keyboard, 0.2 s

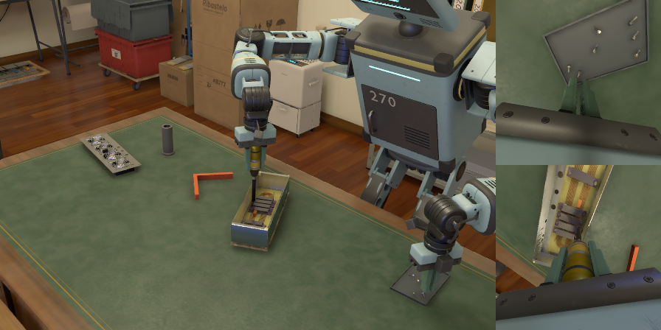R 35 768 1397, 1 100 -3, -95 0 -30, 32. L 454 877 1004, 0 100 0, 96 0 28, 7. Base. Camera 918, 1 48 88, 100 -2 0

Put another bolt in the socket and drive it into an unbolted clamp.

R> f2 x32
